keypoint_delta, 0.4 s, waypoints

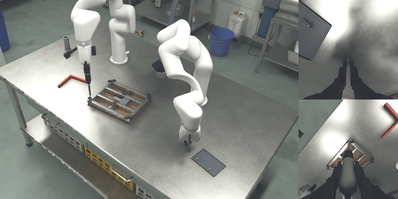R -299 950 1334, 0 100 -1, -16 1 99, 31. L 243 1197 1049, 3 98 20, -99 0 15, 9. Camera 1989, 2 66 75, 100 -3 0

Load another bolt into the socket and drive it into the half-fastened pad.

R500499500496500531505500470 L501507500495500499504500498
